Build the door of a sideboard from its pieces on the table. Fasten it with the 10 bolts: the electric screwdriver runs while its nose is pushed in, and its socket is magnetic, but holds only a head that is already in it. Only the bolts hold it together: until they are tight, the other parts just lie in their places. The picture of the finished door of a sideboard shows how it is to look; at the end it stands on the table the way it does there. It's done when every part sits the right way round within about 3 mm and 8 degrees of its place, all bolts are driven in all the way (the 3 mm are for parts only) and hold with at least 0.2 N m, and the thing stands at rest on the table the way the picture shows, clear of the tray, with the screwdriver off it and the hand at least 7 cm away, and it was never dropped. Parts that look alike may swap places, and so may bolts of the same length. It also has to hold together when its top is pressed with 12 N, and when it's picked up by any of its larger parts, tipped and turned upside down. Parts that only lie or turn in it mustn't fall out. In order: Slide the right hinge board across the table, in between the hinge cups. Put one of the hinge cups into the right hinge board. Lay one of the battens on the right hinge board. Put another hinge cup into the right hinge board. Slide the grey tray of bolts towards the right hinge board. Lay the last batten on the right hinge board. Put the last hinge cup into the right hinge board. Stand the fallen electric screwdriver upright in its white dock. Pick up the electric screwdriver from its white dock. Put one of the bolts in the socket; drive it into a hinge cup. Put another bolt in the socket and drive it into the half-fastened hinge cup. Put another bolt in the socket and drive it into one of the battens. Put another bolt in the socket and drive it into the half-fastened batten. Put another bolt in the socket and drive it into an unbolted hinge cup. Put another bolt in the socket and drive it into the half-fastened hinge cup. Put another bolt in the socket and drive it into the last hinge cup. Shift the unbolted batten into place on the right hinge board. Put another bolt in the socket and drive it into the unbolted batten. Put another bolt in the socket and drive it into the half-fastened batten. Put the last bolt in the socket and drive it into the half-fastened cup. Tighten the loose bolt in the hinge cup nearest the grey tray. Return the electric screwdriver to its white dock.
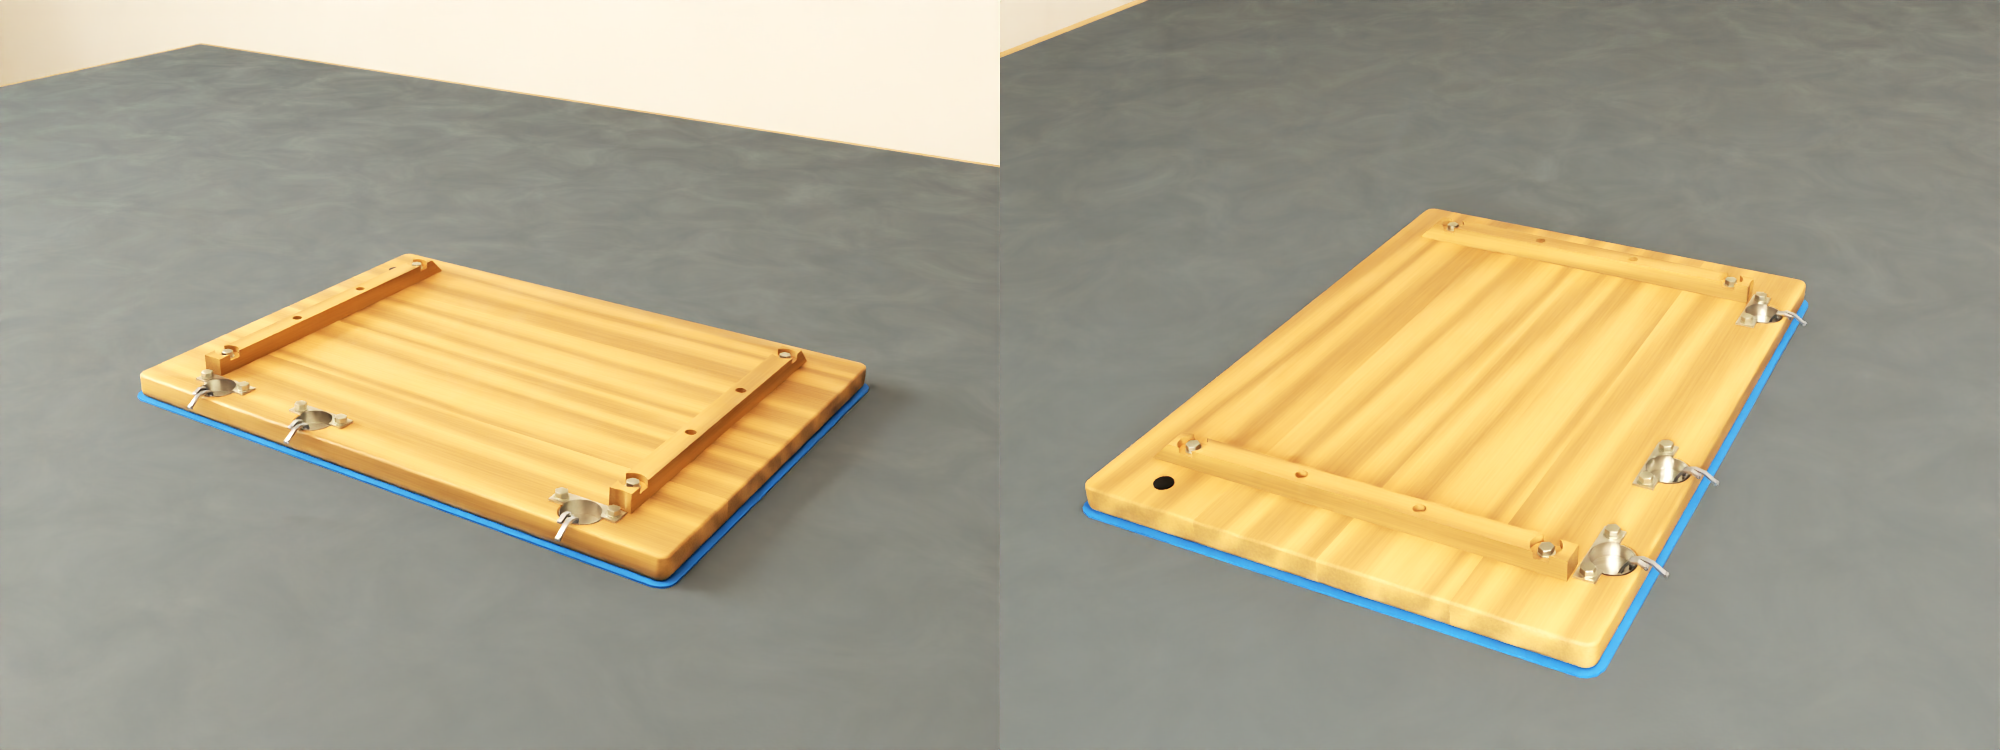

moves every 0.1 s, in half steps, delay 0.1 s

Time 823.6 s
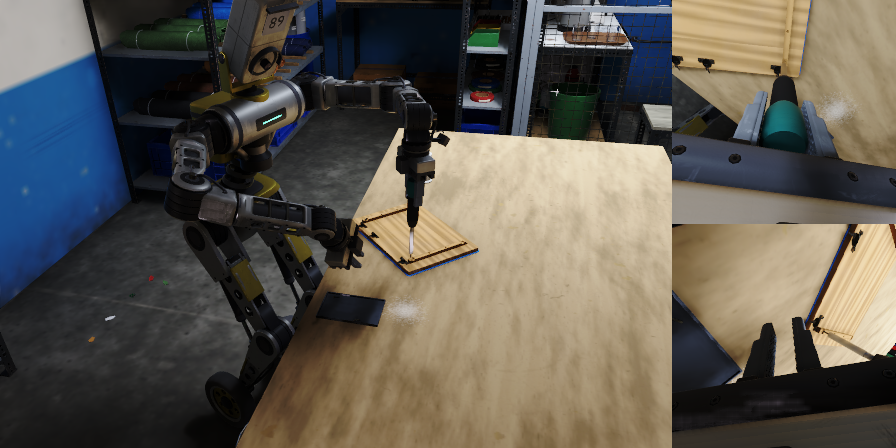C531 R510707551537580547530442576019e423639514 L545676568499600501533501406036e541632638

R476504473493542539500e519450512 L500496500
R476506473491544537500
R477506475491546535500e515472510
R477506475488546532506e512488505
R476510473486546531500e509500502
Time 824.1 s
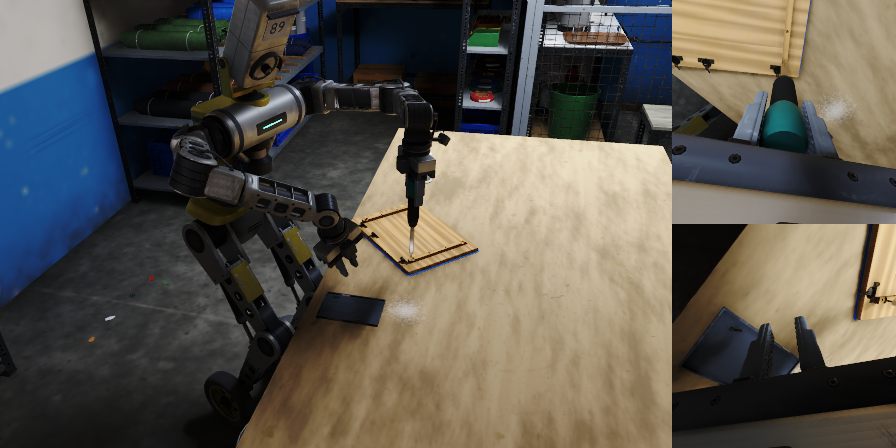C531 R504709543522594527575466557030e427627516 L546675568499600500533501406036e540633638

R477508475486548528500
R479510476483548525500e514496505
R480510477483546522500
R480516480486540519500e514508502
R485520484488532514500e511516499
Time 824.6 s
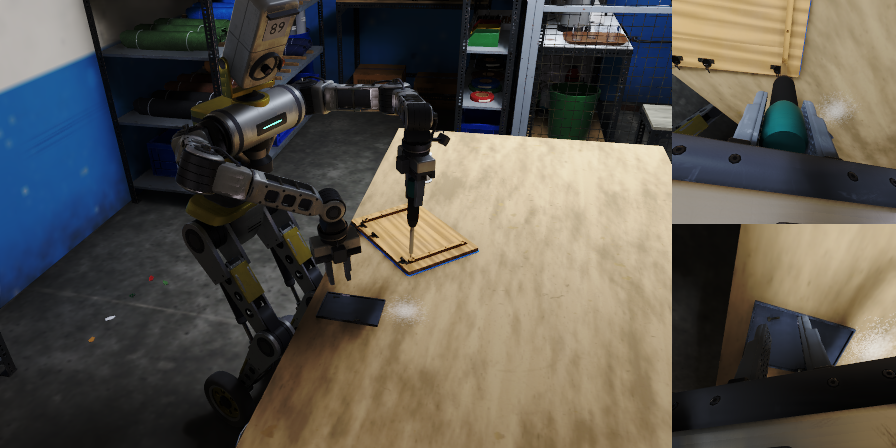C531 R498712536506600507597493522030e431626517 L546675567499600501533501406036e540633638

R488522489491522508500
R492520493493512505500
R497516497497506503500
R500512500
hold
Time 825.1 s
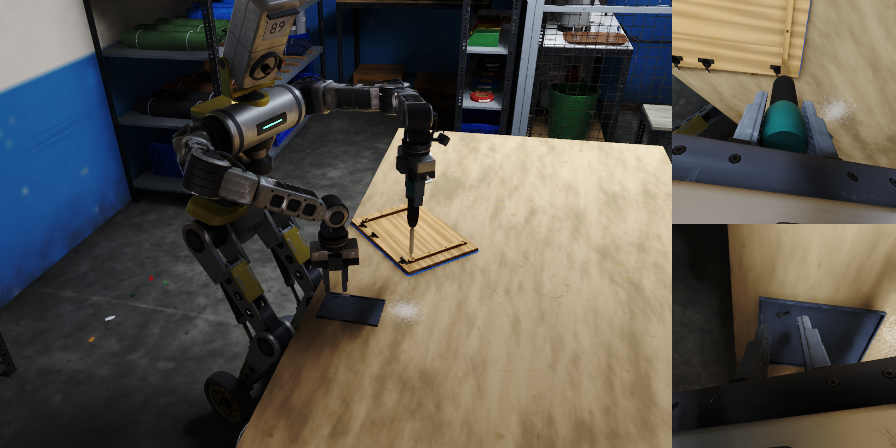C531 R496717534500600500600500507030e433629518 L546676567499600501533501406036e540633638

hold
hold
hold
hold
hold
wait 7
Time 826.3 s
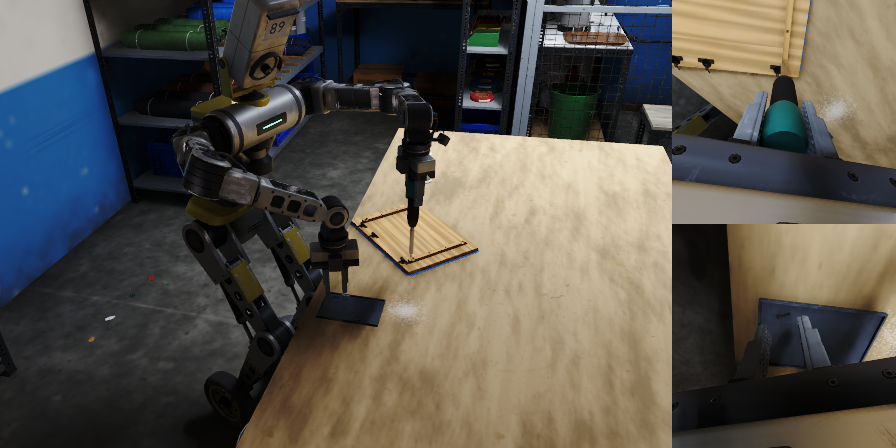C531 R496717534500600500600500507030e433629518 L546676567499600501533501406036e540633638

hold
hold
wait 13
R500504500 L502500501
R500508500500498500491 L504502501
R501516498499496502500 L504504501
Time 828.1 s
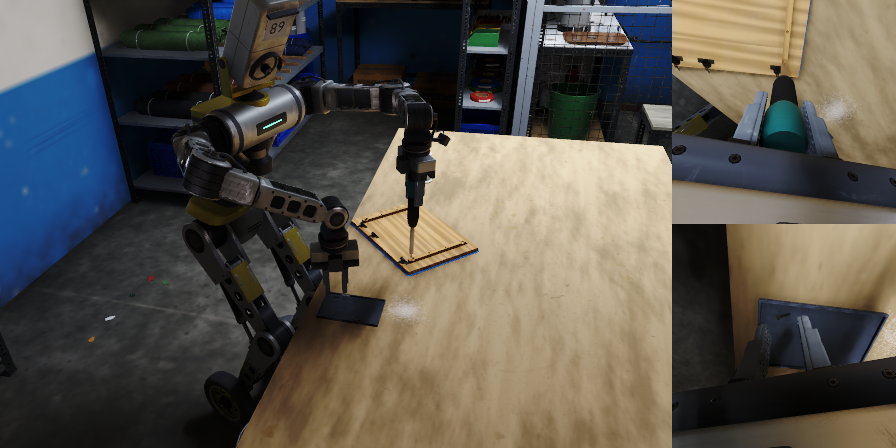C531 R496718534500600500600500508025e434630518 L546676568499600500533501406036e541633638

R501522498499496502500 L504506501
R500522500500496500500 L503506500
R498518499
R500512500 L498500499
R500506500 L500500500
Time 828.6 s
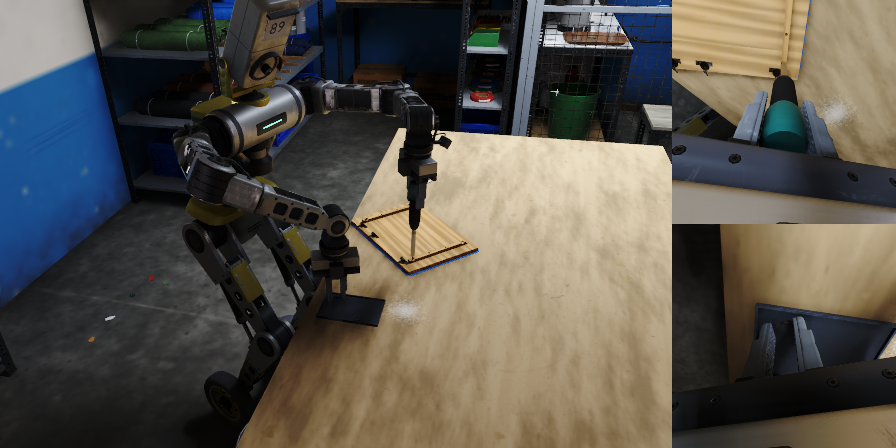C531 R496723534500600500599500510021e435632518 L547677567499600501533501406036e541634638

hold
R500502500500500500488
hold
L500498503
hold
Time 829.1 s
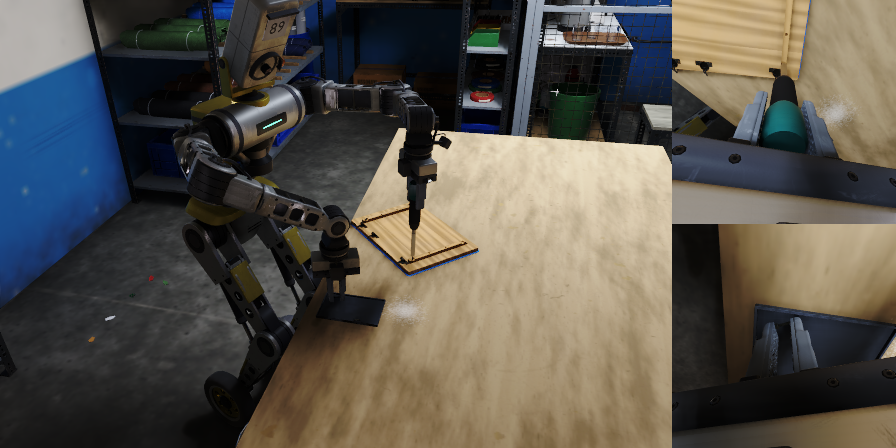C531 R496723534500600500599500510015e435632518 L547678568499600501533501406036e541634638

R500502500500500500492
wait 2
L497498500
L496500499
L498500499
L500500497
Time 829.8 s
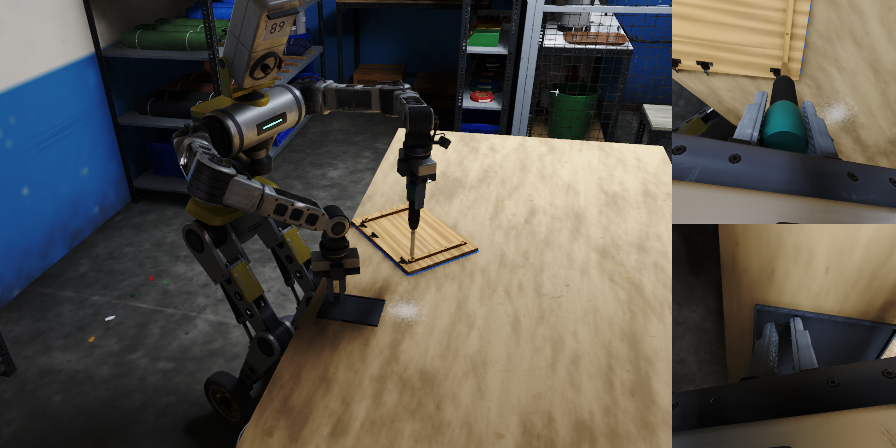C531 R496723534500600500599500510015e435632518 L546678568499600501533501406036e541634639

L501502498
L501502498
hold
hold
L500504500
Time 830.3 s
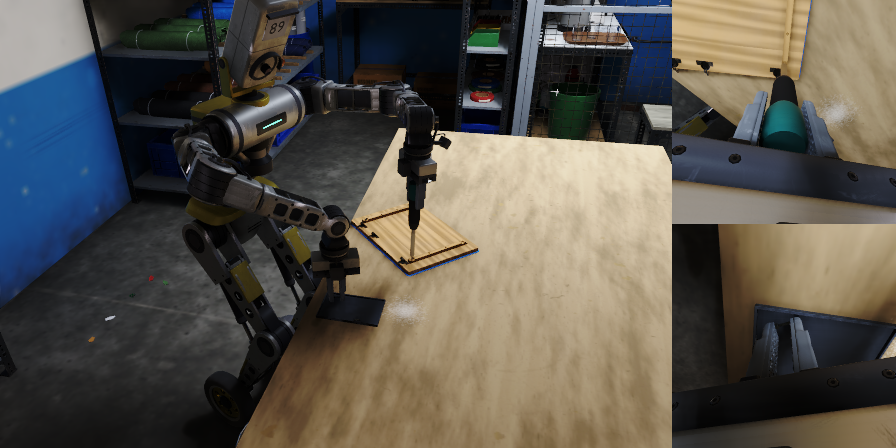C531 R496723534500600500599500510015e435632518 L546678568499600501533501406036e541634638

hold
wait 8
L500500500
L500498500
hold
hold
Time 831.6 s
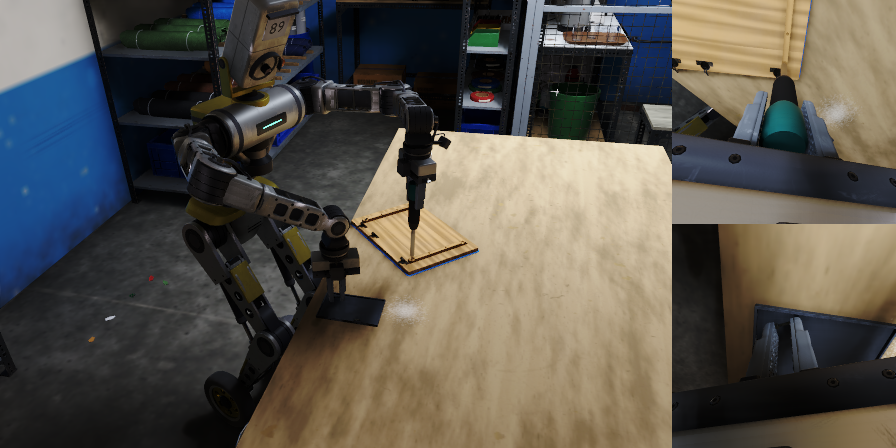C531 R496723534500600500599500510015e435632518 L546678568499600501533501406036e541634638

L501498498
hold
L501498498
L502498501
hold
L500500503
hold
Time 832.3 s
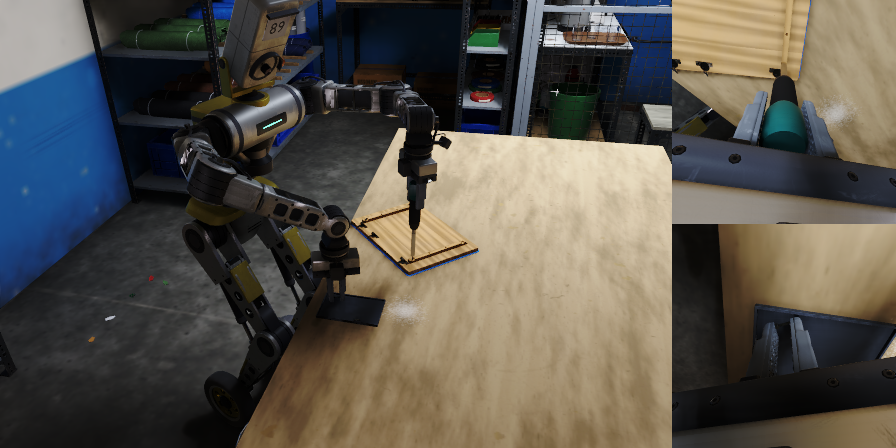C531 R496723534500600500599500510015e435632518 L547678568499600500533501406036e541635638

L499500502
L497500500
hold
L498500499
hold
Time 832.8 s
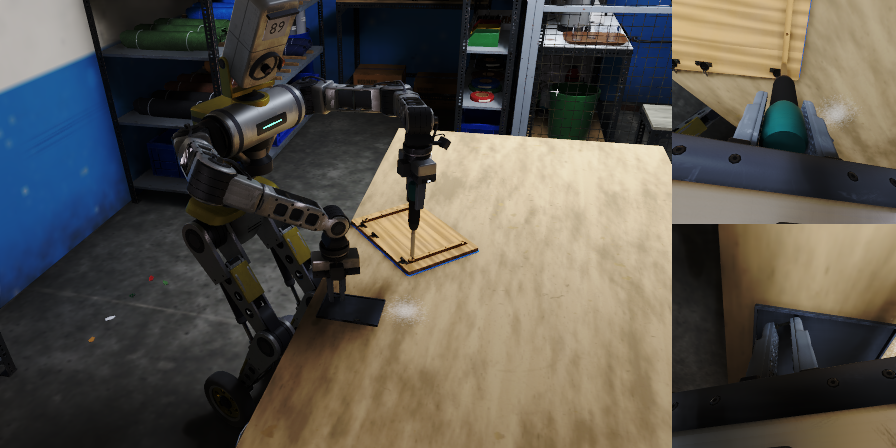C531 R496723534500600500599500510015e435632518 L546678568499600500533500406036e541635639

L500500497
L501500498
hold
hold
hold
